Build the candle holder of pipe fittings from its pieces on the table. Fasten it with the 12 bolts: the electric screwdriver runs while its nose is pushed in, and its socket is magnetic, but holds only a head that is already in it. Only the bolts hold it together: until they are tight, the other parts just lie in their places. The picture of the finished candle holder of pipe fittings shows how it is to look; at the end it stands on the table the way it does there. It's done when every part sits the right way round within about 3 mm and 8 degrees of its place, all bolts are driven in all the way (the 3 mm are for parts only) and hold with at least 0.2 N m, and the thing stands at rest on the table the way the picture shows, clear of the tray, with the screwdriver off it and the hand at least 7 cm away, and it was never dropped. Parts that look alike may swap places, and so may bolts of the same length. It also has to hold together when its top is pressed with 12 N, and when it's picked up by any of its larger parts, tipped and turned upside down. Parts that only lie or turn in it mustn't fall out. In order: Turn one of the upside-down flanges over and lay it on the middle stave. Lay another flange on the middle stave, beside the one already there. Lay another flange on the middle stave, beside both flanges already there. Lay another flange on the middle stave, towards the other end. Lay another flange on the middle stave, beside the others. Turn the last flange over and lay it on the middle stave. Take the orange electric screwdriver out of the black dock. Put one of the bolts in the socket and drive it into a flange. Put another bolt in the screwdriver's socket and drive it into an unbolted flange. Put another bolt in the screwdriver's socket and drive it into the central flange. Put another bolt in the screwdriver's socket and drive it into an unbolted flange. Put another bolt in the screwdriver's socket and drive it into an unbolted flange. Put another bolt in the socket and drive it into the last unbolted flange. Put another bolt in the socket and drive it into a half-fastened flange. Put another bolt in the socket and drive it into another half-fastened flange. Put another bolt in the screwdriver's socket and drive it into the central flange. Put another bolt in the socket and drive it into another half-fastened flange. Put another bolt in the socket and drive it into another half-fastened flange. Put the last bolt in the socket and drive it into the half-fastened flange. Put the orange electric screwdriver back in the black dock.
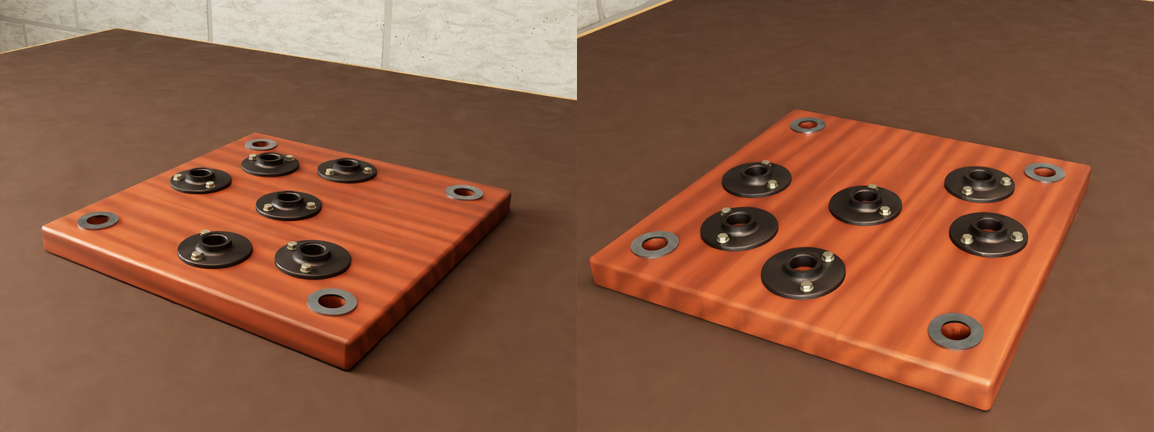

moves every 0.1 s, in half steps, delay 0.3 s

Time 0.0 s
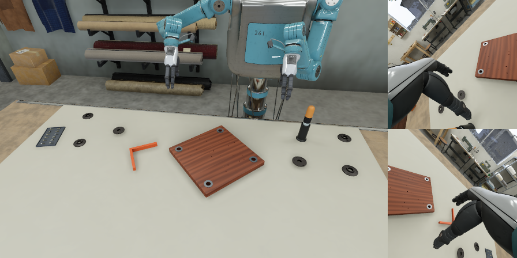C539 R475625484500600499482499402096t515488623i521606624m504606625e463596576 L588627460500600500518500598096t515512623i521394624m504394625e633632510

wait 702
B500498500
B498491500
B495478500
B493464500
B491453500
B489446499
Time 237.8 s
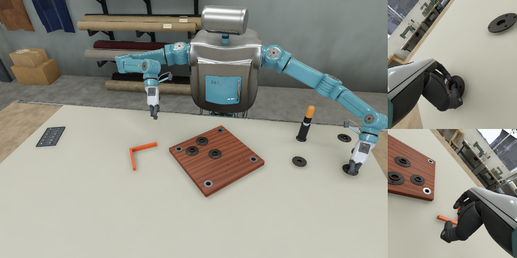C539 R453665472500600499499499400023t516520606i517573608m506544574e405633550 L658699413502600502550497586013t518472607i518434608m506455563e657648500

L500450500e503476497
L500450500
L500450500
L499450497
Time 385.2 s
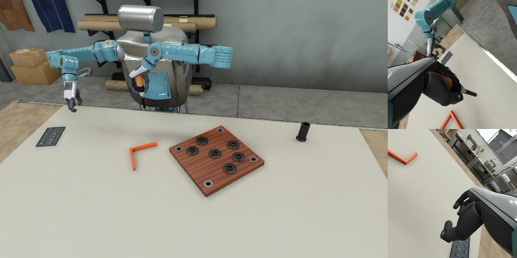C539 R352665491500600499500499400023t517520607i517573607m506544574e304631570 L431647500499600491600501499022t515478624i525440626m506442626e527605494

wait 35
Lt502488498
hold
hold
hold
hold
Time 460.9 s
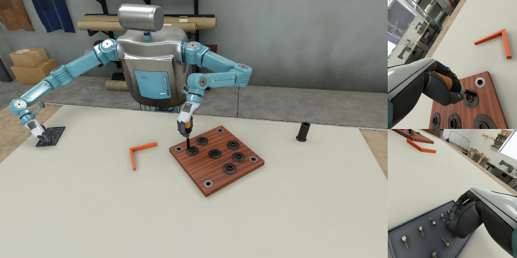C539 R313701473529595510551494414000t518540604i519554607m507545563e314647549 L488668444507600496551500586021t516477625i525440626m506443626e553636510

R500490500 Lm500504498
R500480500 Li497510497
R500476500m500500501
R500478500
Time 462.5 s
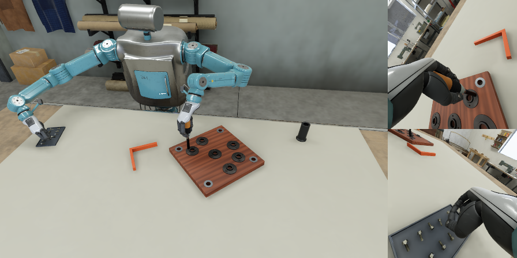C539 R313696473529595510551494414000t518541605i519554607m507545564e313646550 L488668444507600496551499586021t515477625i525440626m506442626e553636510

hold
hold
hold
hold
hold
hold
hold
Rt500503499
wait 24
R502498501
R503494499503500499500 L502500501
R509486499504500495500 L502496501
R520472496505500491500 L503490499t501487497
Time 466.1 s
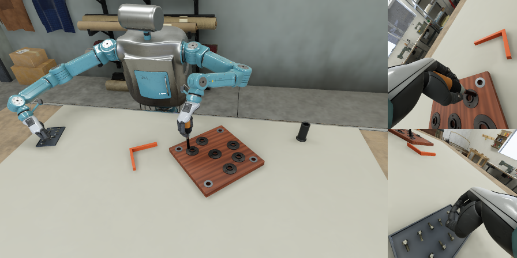C539 R313696473529595510551494414000t518541605i519555607m507545564e313646550 L488668444507600496551499586021t515477625i525440626m506442626e553636510

R534458492509500484500 L500480500
R551448491514500475500 L500468500
R564448489517502472500 L497460501
R574452485520502469500 L496454501
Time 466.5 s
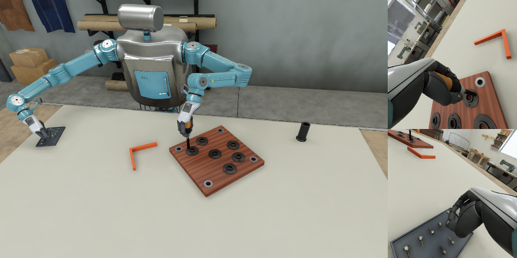C539 R315693473532594513551494414000t518541605i519555607m507545564e313645550 L488668444508600497551499586021t515477625i525440626m506442626e553635510

R581458483519502466500e517500474 L485450502
R588466481519502466500 L470446501500502500500
R589470482518502468500 L451442503500506500500t501486497
R591472482519502466500t501503498 L431442506499508502500
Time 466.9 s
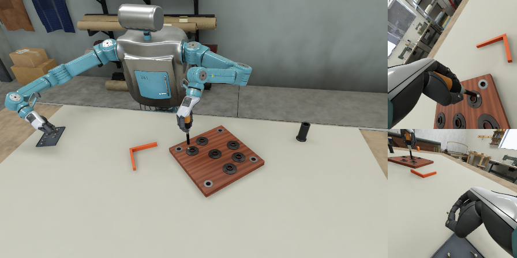C539 R329682470550583523549494413000t518541605i519555607m507545564e315644544 L488660444508600496551499586021t515478625i525441626m506442626e552633509

R591472482519502466500 L417440505499508502500
R589472482519502466500i500498499e521516479 L411440504499508502500e436468451
R591472482518502468500 L409442503497508501500
R593472485520502469500 L408442505497508501500
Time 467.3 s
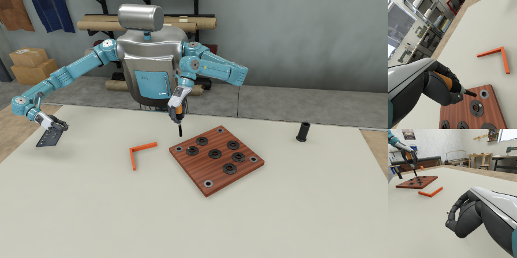C539 R349674466569564532546494411000t518541605i519555607m507545564e320646539 L478649445507600496554500584021t515478625i524441626m506442626e544630502

R593472485519502466500 L408440505499508502500
R591472482519502466500 L410440506499508502500
R593474483519502466500 L410442506499508502500
R595472484519502466500 L410442507499508502500
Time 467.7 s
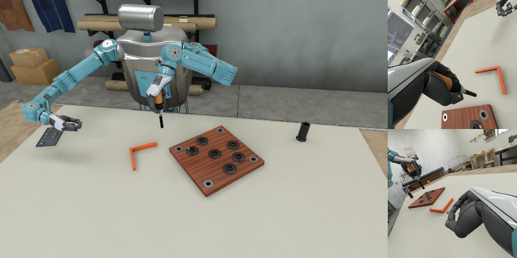C539 R370667462583541539544496410000t518541605i519555607m507545564e325650535 L459636446506600495559501581021t515478625i524441626m506442626e529623492

R593472485518502468500 L412440508497510501500e421450492
R589470484518502468500e548540486 L412438508497510501500
R578472486517502472500 L412440506499508502500
R562480488513502477500 L413444504499508502500
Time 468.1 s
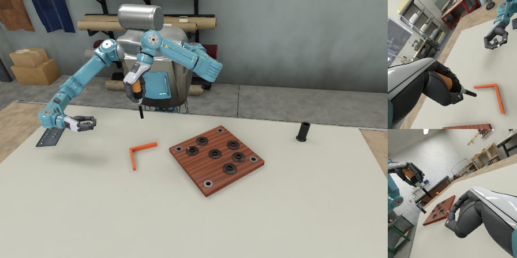C539 R390659458590513542542498410000t519541605i519555607m507545564e332657531 L439624448504600495564501577021t515478625i524441626m506442626e511614487

R542484492509502484500 L421448505497508503500
R526492498 L436456505497506503500
R511496499501502496500 L455470503
L475484500499502502500
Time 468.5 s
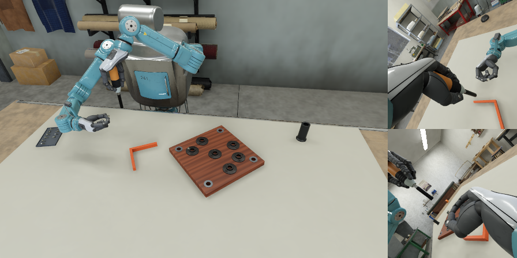C539 R406653455590489541542500409000t519541605i519555607m507545564e342664528 L420611449503600494569502573021t515478625i524441626m506442626e492603488

R500500500 L489492501
hold
hold
hold
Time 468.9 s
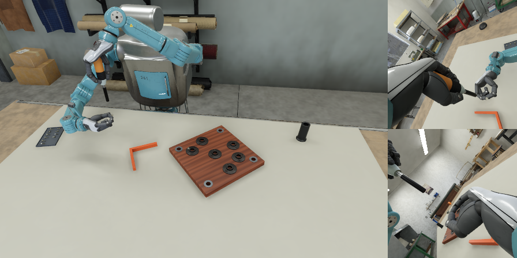C539 R410651454590484540541500409000t519541605i519555607m507545564e344665527 L410605450502600494571503570021t515478625i524441626m506442626e481598492

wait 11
Rt500503498
hold
hold
hold
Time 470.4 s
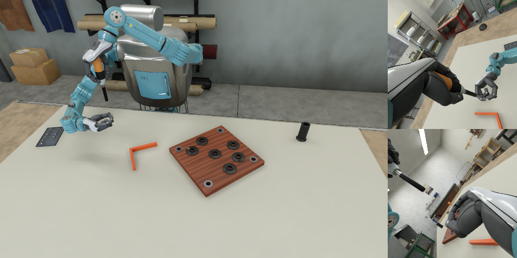C539 R410651454590484540541500409000t519541605i519555607m507545564e344665527 L409604450501600493571504570021t515478625i524441626m506442626e481598492

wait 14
Ri500498500
hold
hold
hold
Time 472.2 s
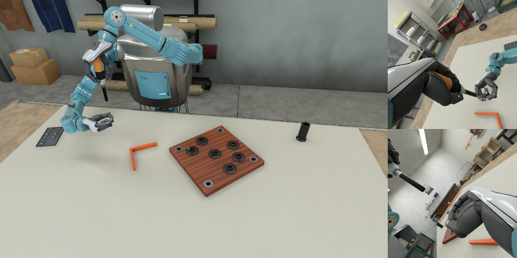C539 R410651454590484540541500409000t518541605i519555607m507545564e344665527 L409604450501600493571504570021t515478625i524441626m506442626e481598492

Ri501497498
hold
hold
hold
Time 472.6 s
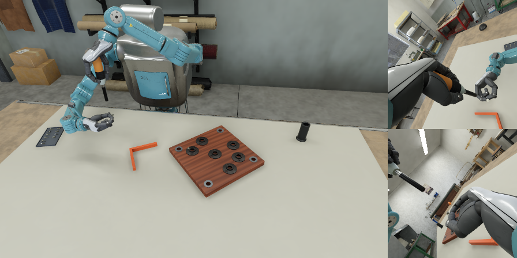C539 R410651454590484540541500409000t518541605i519555608m507545564e344665527 L409604450501600493571504570021t515478625i524441626m506442626e481598492

hold
hold
hold
hold
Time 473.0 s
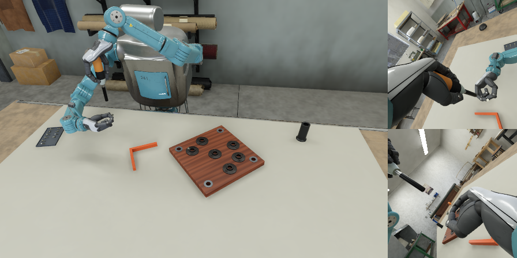C539 R410651454590484540541500409000t518541605i519555608m507545564e344665527 L409604450501600493571504570021t515478625i524441626m506442626e481598492

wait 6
Ri500496498
Rt501502499
hold
Ri501497498
hold
hold
hold
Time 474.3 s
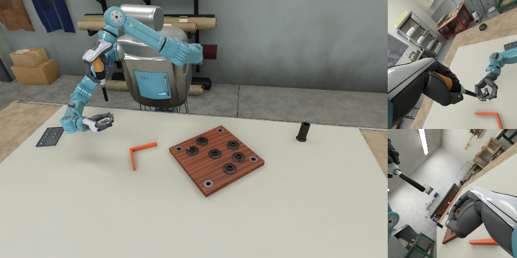C539 R410651454590484540541500409000t518541605i519555608m507545564e344665527 L409604450501600493571504570021t515478625i524441626m506442626e481598492

hold
hold
hold
hold
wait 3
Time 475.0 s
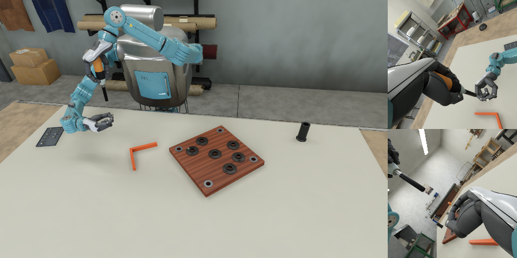C539 R410651454590484540541500409000t519541605i519555608m507545564e344665527 L409604450501600493571504570021t515478625i524441626m506442626e481598492

hold
hold
hold
Ri500496498
hold
hold
Rt500503499
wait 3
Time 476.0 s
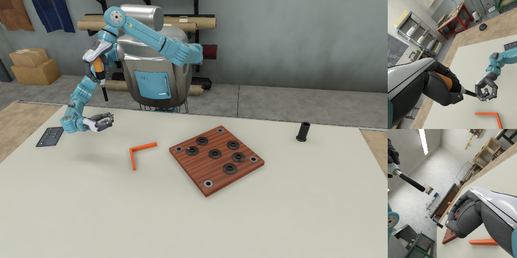C539 R410651454590484540541500409000t519541605i519554608m507545564e344665527 L409604450501600493571504570021t515478625i524441626m506442626e481598492

L500502500
L502506501498502499500
L504520501497504501500
L503536503497504503500
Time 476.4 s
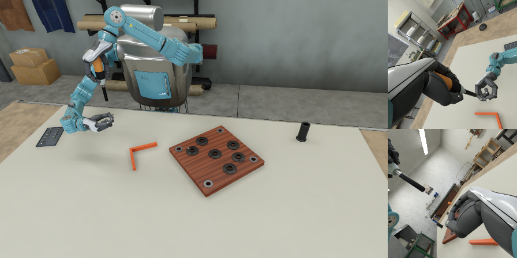C539 R410651454590484540541500409000t518541605i519554608m507545564e344665527 L409604450501600493571504570021t515478625i524441626m506442626e481598492

L505548506496506505500e539538481
Re504502499 L505554506494508506500
L505550504496506505500
L503534505497504503500
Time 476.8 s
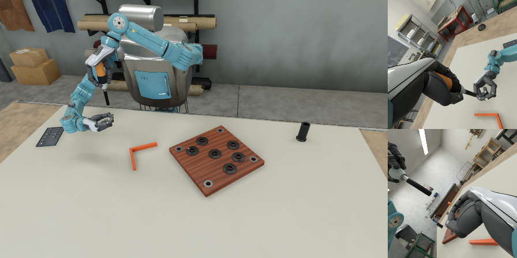C539 R410651454590484540541500409000t518541605i519554608m507545564e344665527 L410610450500600491573506568021t515478625i524441626m506442626e484602490

L499526502
L499514497
hold
hold
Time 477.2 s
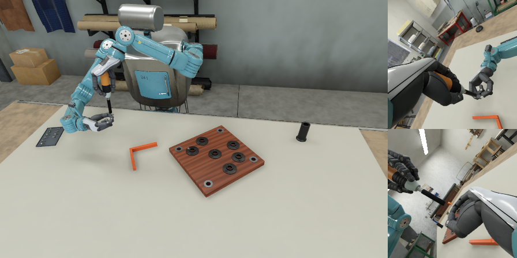C539 R410651455590484540541500409000t518541605i519554608m507545564e344665527 L410620451496599488575511565021t515478625i524441626m506442626e492609487

hold
hold
hold
hold
hold
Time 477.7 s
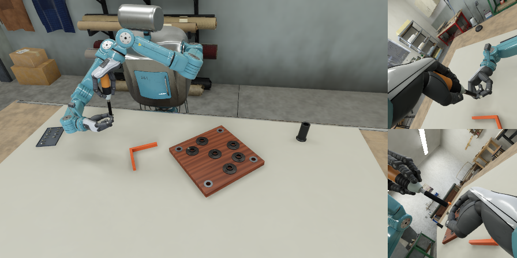C539 R410651454590484540541500409000t518541605i519554608m507545564e344665527 L410621451496599488575511565021t515478625i524441626m506442626e493610486

hold
hold
Ri501496497
hold
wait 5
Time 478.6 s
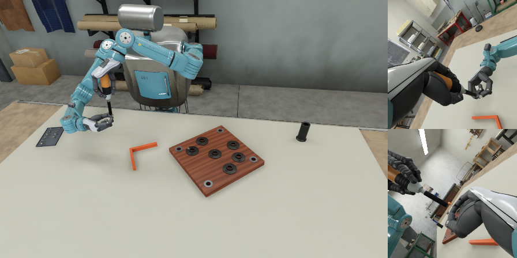C539 R410651454590484540541500409000t518540606i519554608m507545564e344665527 L410621451496599488575511565021t515478625i524441626m506442626e492610486

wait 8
Ri500497498
hold
hold
hold
hold
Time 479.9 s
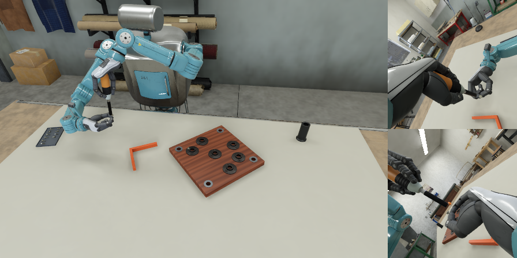C539 R410651454590484540541500409000t518540606i519554607m507545564e344665527 L410621451496599488575511565021t515478625i524441626m506442626e493610486

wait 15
L501500504500498500500
L500500506500494500500
L501502511501488503500
L501504517501484503500
Ri500497499 L502506515502486501500
L501504509500492500500
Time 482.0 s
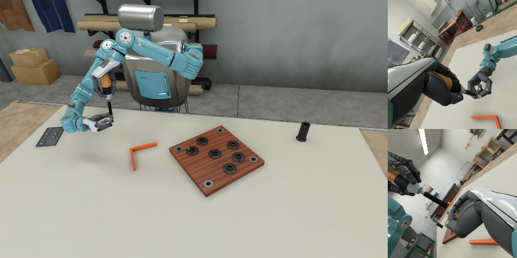C539 R410651454590484540541500409000t518540606i519554607m507545564e344665527 L410621452496599488574511566021t515478625i524441626m506442626e493610486

L501500504500496500500
hold
hold
hold
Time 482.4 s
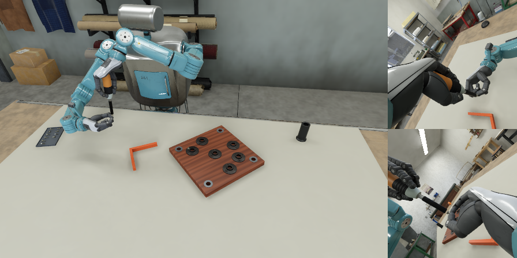C539 R410651454590484540541500409000t518540606i519554608m507545564e344665527 L411623454496599488567511573021t515478625i524441626m506442626e493611486

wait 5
L500500500
hold
L500500500
L500502500
hold
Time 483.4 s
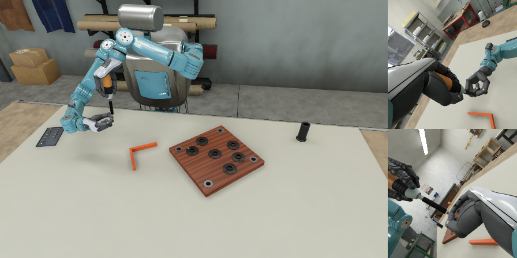C539 R410651454590484540541500409000t518540606i519554608m507545564e344665527 L411623455497599488567511574021t515478625i524441626m506442626e493611486

L501502503
L501502503m500504499
hold
L498500499
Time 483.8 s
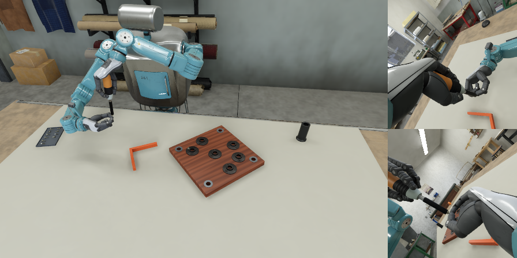C539 R410651454590484540541500409000t518540606i519554608m507545564e344665527 L411623454496599488567511574021t515478625i524441626m506442626e493611486

hold
L499500497
L501500498
hold
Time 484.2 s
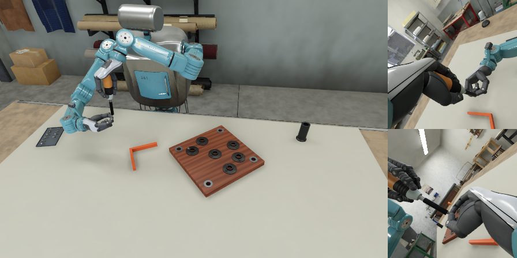C539 R410651454590484540541500409000t518540606i519554608m507545564e344665527 L411624455496599489567511574021t515478625i524441626m506443626e493611486

L501500503
hold
hold
R500498500i501498499
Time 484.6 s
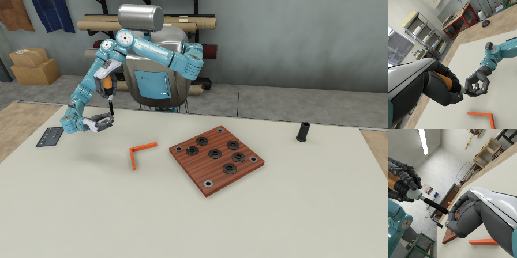C539 R410651454590484540541500409000t518540606i519554608m507545564e344665527 L411624454496599488567511574021t515478625i524441626m506443626e493611486

hold
L500496500
L500490500
L500484500
L499478496
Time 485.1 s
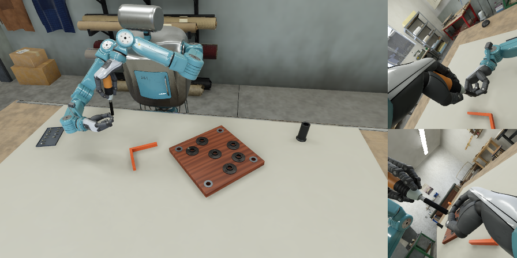C539 R410651454590484540541500409000t518540606i519554608m507545564e344665527 L411624455496599488567511574021t515478625i524441626m506443626e493611486

L499478489
L500484487
R500502500 L499490489
L500494494
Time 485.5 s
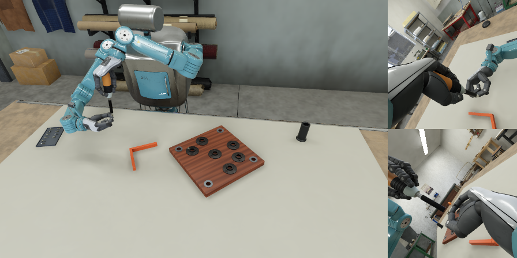C539 R410651454590484540541500409000t518541606i520554608m507545564e344665527 L411621454496599489567511574021t515478625i524441626m506443626e493610487

Lm500504498
hold
hold
hold
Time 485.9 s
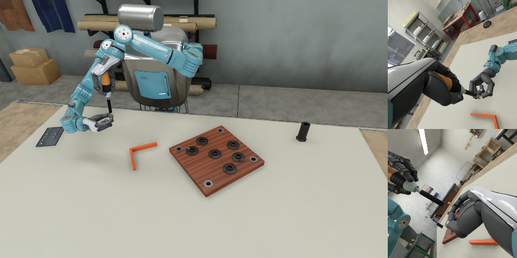C539 R410651454590484540541500409000t518541606i520554608m507545564e344665527 L411619452497599489567511574021t515478625i524441626m506443626e491608487

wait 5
Rt501504498
hold
hold
Ri500497498
hold
hold
hold
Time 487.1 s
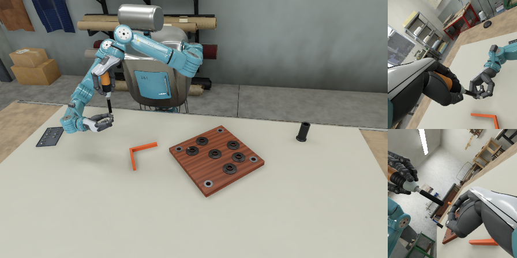C539 R410651454590484540541500409000t518541606i519554608m507545564e344665527 L411619452497599488567511574021t515478625i524441626m506443626e491608487

hold
hold
hold
hold
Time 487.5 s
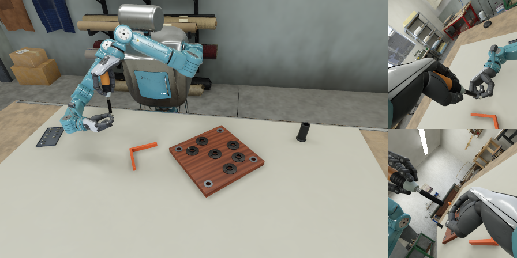C539 R410651454590484540541500409000t518541606i519554608m507545564e344665527 L411619452497599488567511574021t515478625i524441626m506443626e491608487

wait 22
L497500501500504500500
L495504503499506497500
L492508504495512494500
L492512506492518491500
L492510504494516494500
L495506503497510497500
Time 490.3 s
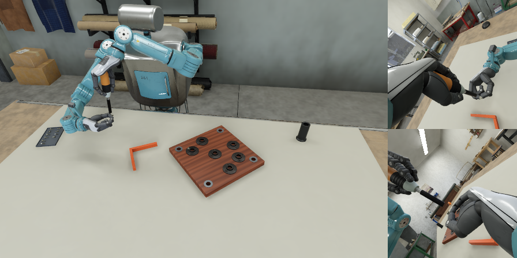C539 R410651454590484540541500409000t518541606i519554608m507545564e344665527 L410619452497599488569511572021t515478625i524441626m506443626e491609487

hold
L499500502
hold
hold
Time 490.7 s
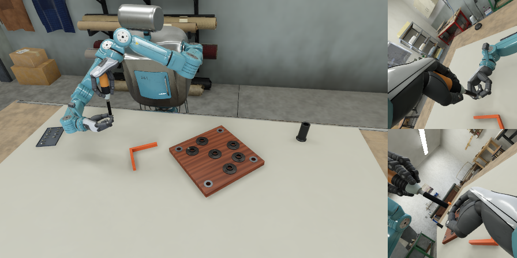C539 R410651454590484540541500409000t518541606i519554608m507545564e344665527 L409622452500599484576511564021t515478625i524441626m506443626e491610487

hold
hold
hold
hold
hold
hold
hold
hold
hold
Lm500505498
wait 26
Lt501487498
hold
hold
hold
L499498502498502499500t501486497
L501500504498504499500
L503502509500506500500
L506504514501508498500
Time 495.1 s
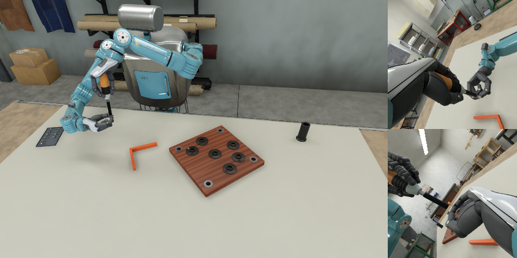C539 R410651454590484540541500409000t518541606i519554608m507545564e344665527 L409622453500599484576511564021t515478625i524441626m506443626e491610487

L504504514501508498500
hold
L501500503500502500500
hold
